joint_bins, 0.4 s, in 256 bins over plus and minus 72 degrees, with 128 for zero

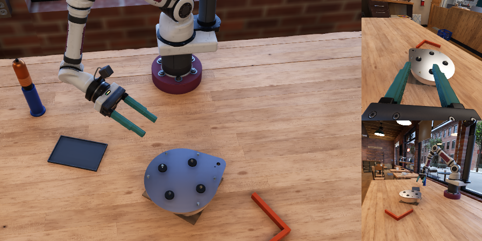R joints 58 44 116 35 94 -13, 323 -117 149, 56 76 -33, 81 -58 5, 47. Camera 985 -111 954, -64 8 -77, 12 99 0

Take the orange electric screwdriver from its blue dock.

158 113 138 121 127 133 196
